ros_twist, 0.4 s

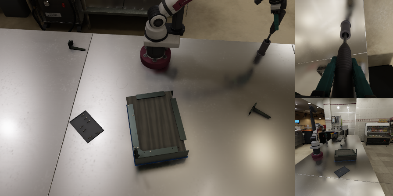R -81 605 209, 14 38 -91, -94 34 0, 32. Camera 981 36 1108, -54 -5 -84, -8 100 0

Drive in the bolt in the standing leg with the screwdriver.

twist: {linear: {x: 0.124, y: 0.008, z: 0.102}, angular: {x: -0.06, y: 0.00, z: -0.05}}
gripper: {position: 0.000}
